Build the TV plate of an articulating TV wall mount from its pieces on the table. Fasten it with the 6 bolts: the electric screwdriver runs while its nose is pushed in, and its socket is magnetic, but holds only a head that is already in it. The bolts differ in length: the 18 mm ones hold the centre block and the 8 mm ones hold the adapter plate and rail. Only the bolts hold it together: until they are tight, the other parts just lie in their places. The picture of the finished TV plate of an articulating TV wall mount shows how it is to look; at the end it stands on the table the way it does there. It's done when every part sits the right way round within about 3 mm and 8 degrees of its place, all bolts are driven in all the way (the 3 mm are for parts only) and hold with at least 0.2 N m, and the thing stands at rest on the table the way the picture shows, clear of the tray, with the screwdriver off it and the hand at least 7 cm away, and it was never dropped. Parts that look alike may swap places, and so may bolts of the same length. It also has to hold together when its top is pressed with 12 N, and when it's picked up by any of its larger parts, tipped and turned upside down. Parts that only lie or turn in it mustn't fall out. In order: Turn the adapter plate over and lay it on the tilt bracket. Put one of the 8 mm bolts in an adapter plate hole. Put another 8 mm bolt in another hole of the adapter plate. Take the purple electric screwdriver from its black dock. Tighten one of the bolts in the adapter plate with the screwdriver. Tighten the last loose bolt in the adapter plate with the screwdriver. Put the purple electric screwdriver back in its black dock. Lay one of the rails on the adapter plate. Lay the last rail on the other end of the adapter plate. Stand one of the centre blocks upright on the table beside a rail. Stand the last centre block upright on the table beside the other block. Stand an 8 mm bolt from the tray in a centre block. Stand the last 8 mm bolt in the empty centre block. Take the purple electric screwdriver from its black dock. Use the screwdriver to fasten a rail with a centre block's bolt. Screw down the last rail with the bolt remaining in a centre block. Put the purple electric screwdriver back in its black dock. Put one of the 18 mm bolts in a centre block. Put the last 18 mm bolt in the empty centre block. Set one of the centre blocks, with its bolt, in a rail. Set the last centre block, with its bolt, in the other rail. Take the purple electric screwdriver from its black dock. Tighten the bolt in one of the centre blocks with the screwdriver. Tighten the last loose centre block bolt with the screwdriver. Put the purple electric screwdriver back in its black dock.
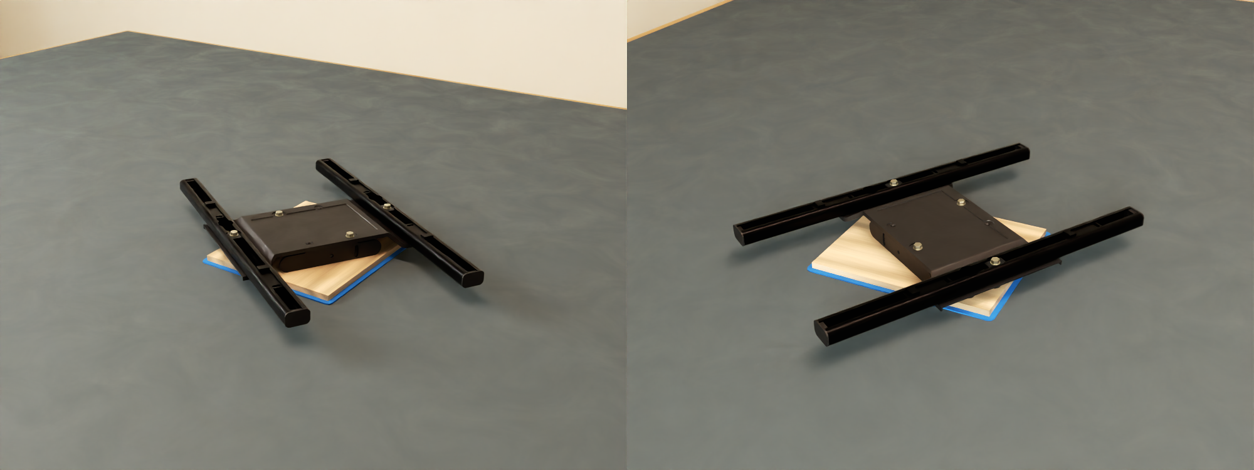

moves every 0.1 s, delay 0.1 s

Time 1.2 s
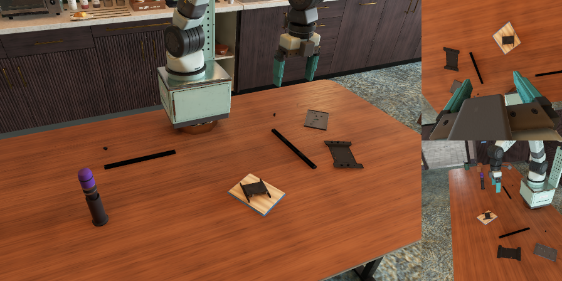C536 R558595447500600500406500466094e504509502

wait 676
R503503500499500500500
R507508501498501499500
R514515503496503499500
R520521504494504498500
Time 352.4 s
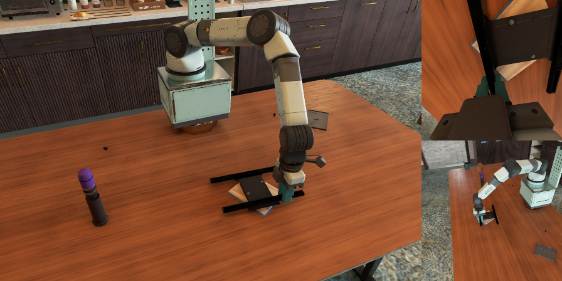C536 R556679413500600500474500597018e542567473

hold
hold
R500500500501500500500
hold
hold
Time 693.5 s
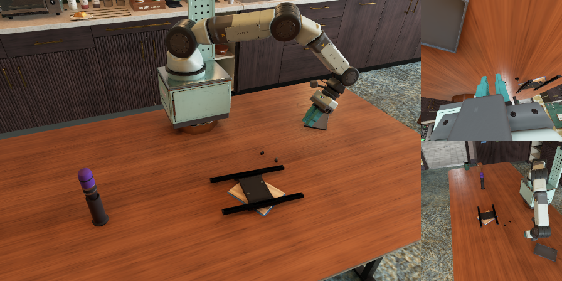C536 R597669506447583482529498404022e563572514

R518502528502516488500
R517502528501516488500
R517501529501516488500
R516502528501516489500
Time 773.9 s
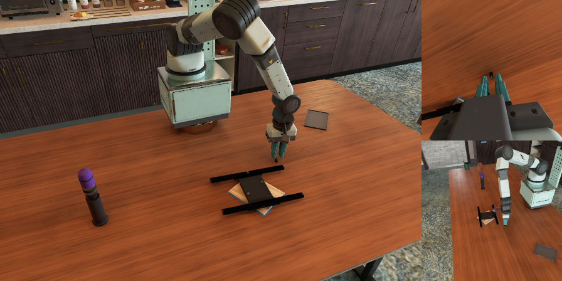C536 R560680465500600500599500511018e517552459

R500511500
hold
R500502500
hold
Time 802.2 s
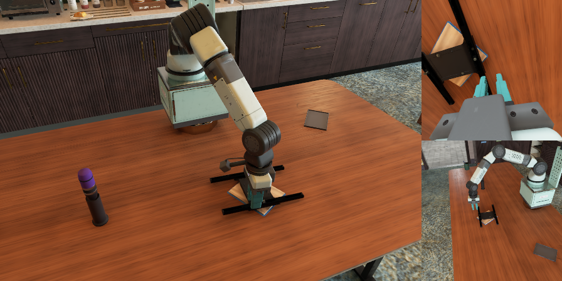C536 R528667396500600500515500401022e490557447

R461486465500510500500
R459484468500511500503
R457483472500511500500
R457483476500511500504
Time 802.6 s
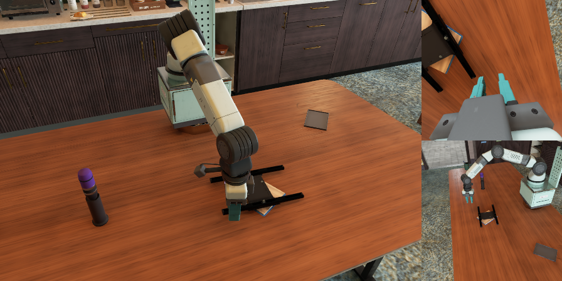C536 R512660382500600500500500400031e481560445

R454483479500512500500
R452483482499512500503
R449483486499512501500
R448483490500512500504
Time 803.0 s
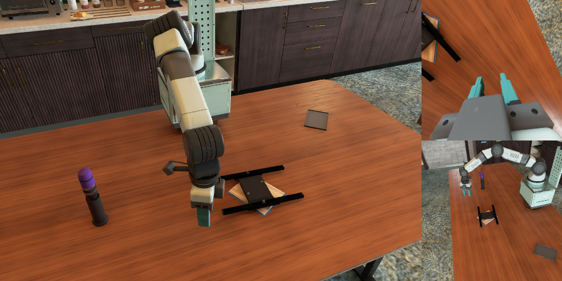C536 R493653374500600500483500401038e472561445

R446482495500512500500
R446482498500512500503
R448482502500511500500
R448482505500512500503
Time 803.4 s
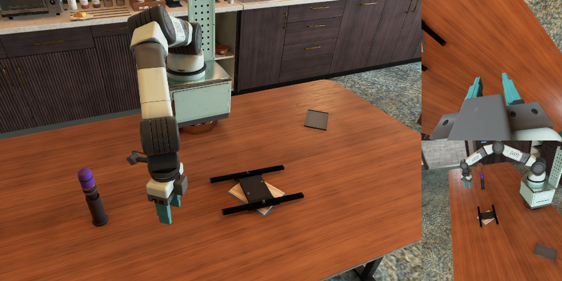C536 R470646372500600500467500406045e462558447

R449482510500512500500e472486512
R451483512500511501504
R451483516500511501500
R454484518500511500503
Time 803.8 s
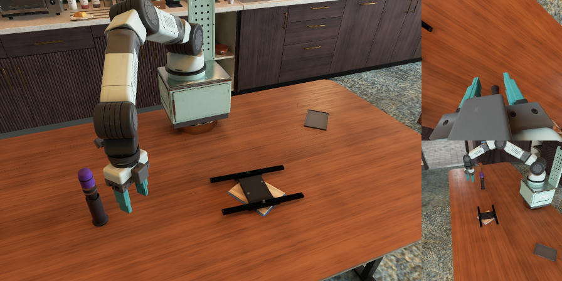C536 R449639376500600499452499413052e451552452

R455485523501510500500
R457486527501510500500
R459486529500510500500
R459487529500509500504
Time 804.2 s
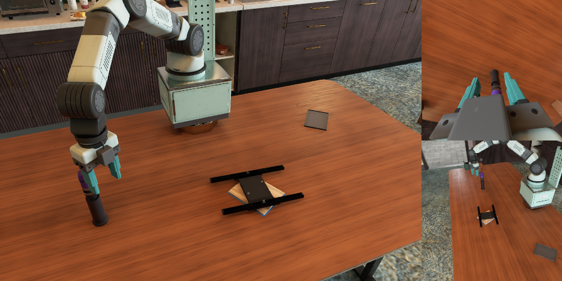C536 R431633386500600500439500421055e442544460

R462488527500508500500
R469490523500507500500
R478495517500505500500
R488502510501503500500
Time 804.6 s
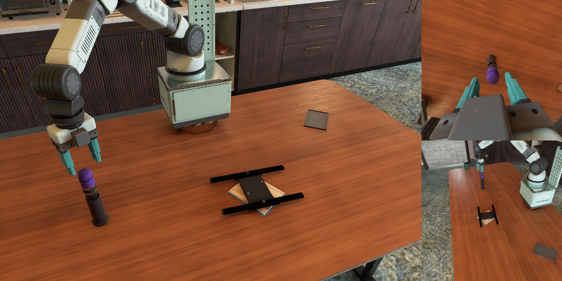C536 R416628396500600499430499428059e435537468

R495503504
hold
R500500500
hold
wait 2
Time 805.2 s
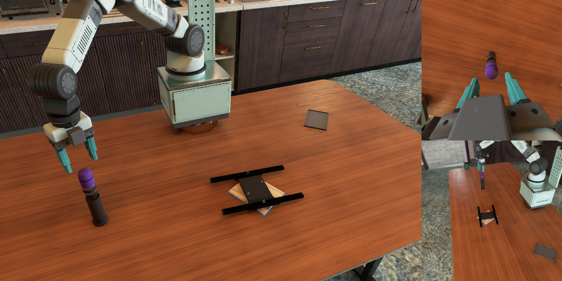C536 R414629398500600500429500429059e434536470

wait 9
R500505500
R500512500
R500520501
R500524501500500500503
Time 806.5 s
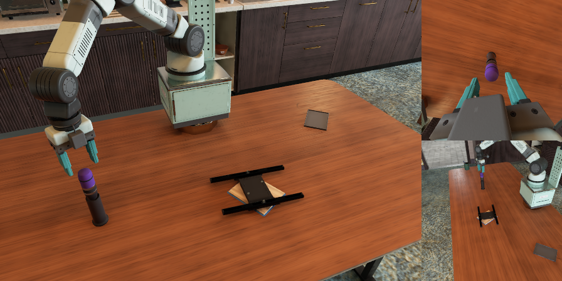C536 R414632398500600500429500429059e434537469

R500528501
R500528500500500500496
R500529500
R500528500499500500492
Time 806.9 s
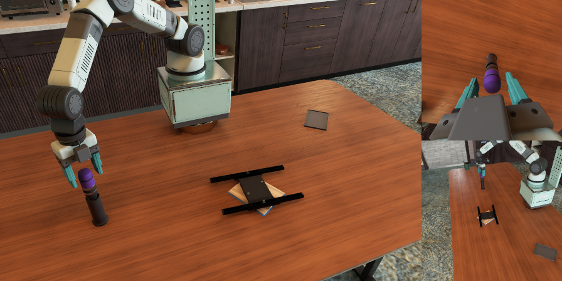C536 R414643398500600500429500429062e432542466

R500524500
R500518500
R500510500
hold
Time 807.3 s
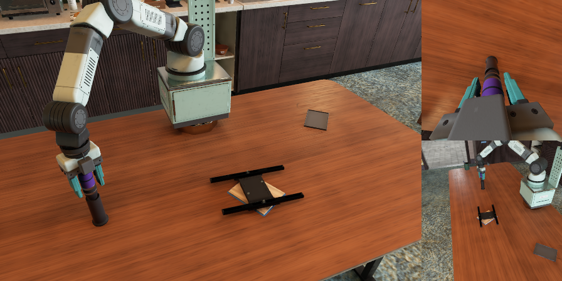C536 R414652398500600500429500429054e431547464

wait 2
R500500500
hold
R500500500500500500460
R500500500500500500460
R500500500500500500460
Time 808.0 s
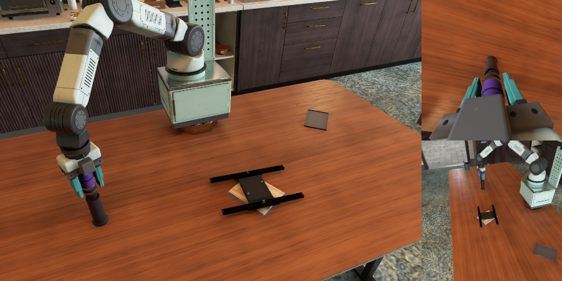C536 R414652398500600499429500429043e431547463

R500500500500500500463
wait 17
R500496501
R500488501
R500476501
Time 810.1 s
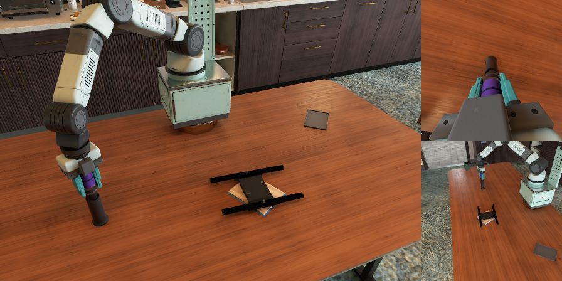C536 R414652398500600499429499429037e431547464

R500464499
R500456500
R501454500
R503454501
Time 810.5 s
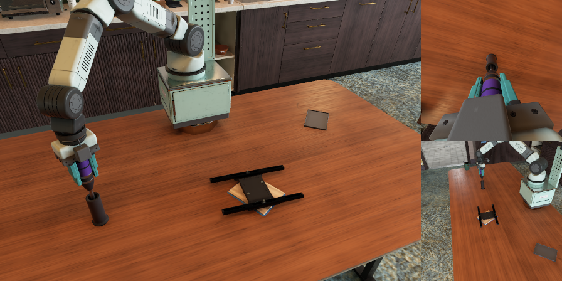C536 R414639398500600499429499429037e433540467

R506456503
R517467508
R533484514
R547497518
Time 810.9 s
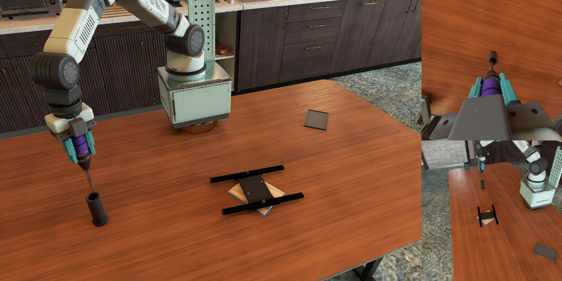C536 R417623400500600499429499430037e437531473

R550503520501500500500
R553504521
R550502520
R551502519
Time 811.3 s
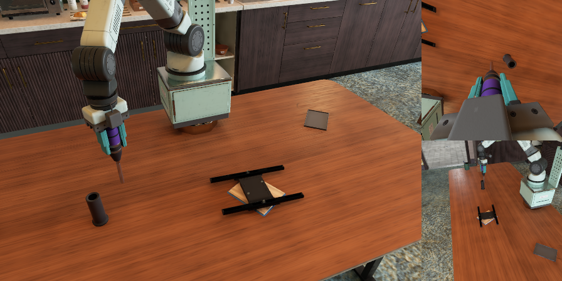C536 R437623408500600500429500429037e446522477

R551503518
R550504518
R551504520
R551504521
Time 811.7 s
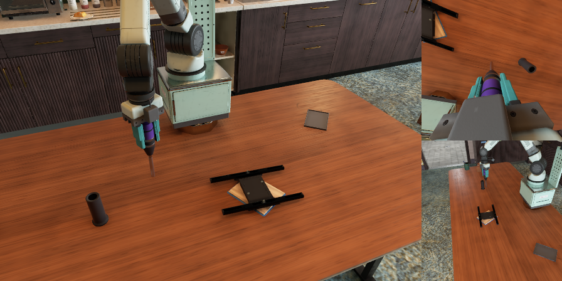C536 R458625416500600500429500429037e456516481

R551504520
R551504520
R550504521
R549504521
